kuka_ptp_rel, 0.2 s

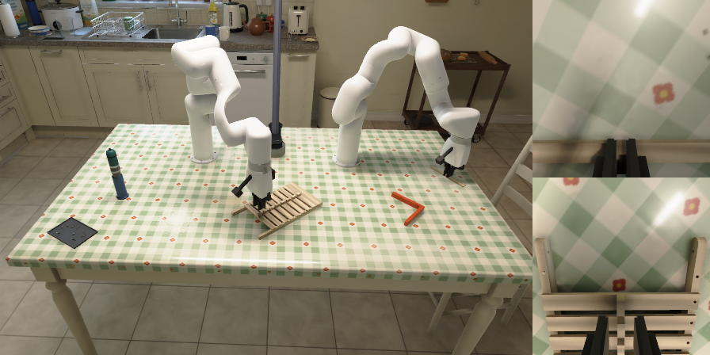R joints 21 20 13 117 -6 45 88, 489 -47 88, 0 -1 -100, -76 -65 1, 20. L joints -52 16 -23 135 12 31 -143, 171 752 30, 0 -1 -100, -85 -52 1, 7. Camera 1507 12 891, -82 -3 -57, -4 100 1

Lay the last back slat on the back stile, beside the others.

R: PTP_REL {A1 -0.23, A2 -0.83, A3 0.07, A4 0.16, A5 0.29, A6 0.64, A7 -0.36}
L: PTP_REL {A1 0.30, A2 -0.93, A3 -0.44, A4 -0.03, A5 -0.77, A6 0.87, A7 0.54}
L: GRIP(0.4)
